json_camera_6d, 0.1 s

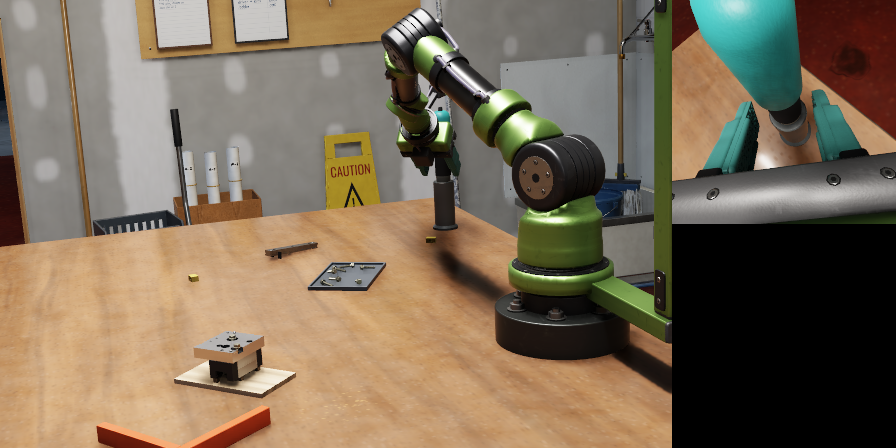R 197 -108 1965, 34 46 82, 92 3 -40, 50. Camera 455, -7 -97 -22
{"arm": {"position": [0.197, -0.108, 1.965], "rotation": [0.211, -0.886, 0.412, 0.916, 0.032, -0.400], "gripper": 0.050}}

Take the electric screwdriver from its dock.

{"arm": {"position": [0.199, -0.110, 1.971], "rotation": [0.206, -0.890, 0.408, 0.918, 0.032, -0.395], "gripper": 0.050}}
